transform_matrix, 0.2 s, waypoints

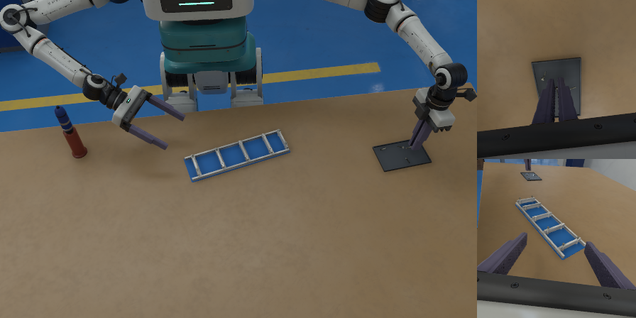R 391 -93 853, 33 84 -42, 93 -36 0, 109. L 433 628 799, 4 -13 -99, 97 24 0, 7. Base. Camera 1350 150 1920, -62 -3 -78, 1 100 -5
right matrix: 0.155 0.932 0.327 0.391 0.394 -0.362 0.845 -0.093 0.906 -0.002 -0.423 0.853; gripper: 0.109
left matrix: -0.241 0.970 0.037 0.433 0.962 0.243 -0.127 0.628 -0.132 0.005 -0.991 0.799; gripper: 0.007
base: 0.000 0.000 0.000

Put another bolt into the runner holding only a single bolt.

right matrix: 0.156 0.932 0.326 0.391 0.394 -0.362 0.845 -0.093 0.906 -0.003 -0.424 0.853
left matrix: -0.095 0.995 0.032 0.438 0.979 0.099 -0.179 0.602 -0.181 0.014 -0.983 0.802; gripper: 0.000
